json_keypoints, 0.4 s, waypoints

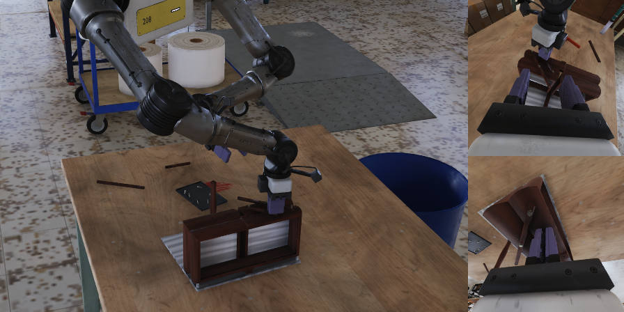R 529 -93 180, 0 0 -100, 72 -70 0, 5. L 369 -47 275, 90 -26 -36, -27 -96 0, 54. Base. Camera 1321 -1507 1174, -49 74 -46, 83 56 2
{"right": {"points": [528.4, -93.1, 300.4, 519.7, -84.3, 180.4, 537.3, -101.4, 180.3]}, "left": {"points": [261.4, -16.0, 318.7, 358.7, -82.4, 275.3, 379.0, -11.1, 275.0]}, "base": [0.0, 0.0, 0.000]}

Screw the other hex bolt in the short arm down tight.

{"right": {"points": [527.7, -91.8, 298.3, 528.5, -81.6, 178.4, 527.5, -101.6, 178.3]}, "left": {"points": [260.9, -15.5, 318.9, 358.2, -81.8, 275.5, 378.5, -10.6, 275.2]}}
